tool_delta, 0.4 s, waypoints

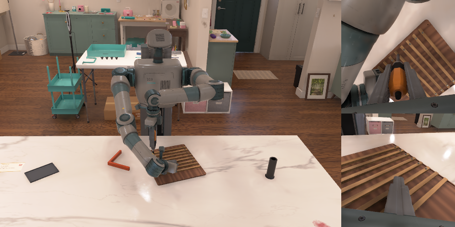R 45 985 1355, 37 46 81, 91 0 -41, 0. L -69 858 1347, 0 100 0, 24 0 97, 27. Base. Camera 1775, 1 45 89, 100 -3 0

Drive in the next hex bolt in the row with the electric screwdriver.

R497500502500499500500 L499499504500500500490 B500500500
